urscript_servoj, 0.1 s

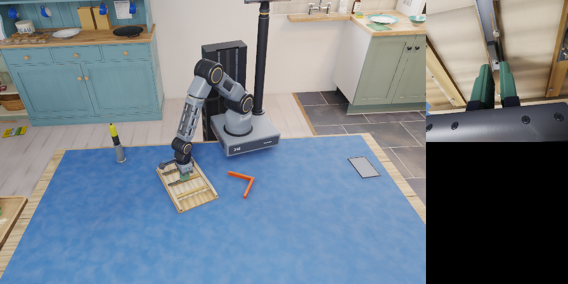R joints 60 35 117 -1 27 21, 257 -348 45, 0 -2 -100, -98 -18 0, 11. Torso joints 475. Base. Camera 1340 -518 1085, -76 22 -61, 30 95 -3
servoj([1.0520, 0.6174, 2.0410, -0.0110, 0.4658, 0.3609])
rq_move(224)
set_torso([0.475])
set_base([0.000, 0.000, 0.0000])

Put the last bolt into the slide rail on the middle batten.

servoj([1.0549, 0.6248, 2.0365, -0.0113, 0.4632, 0.3584])
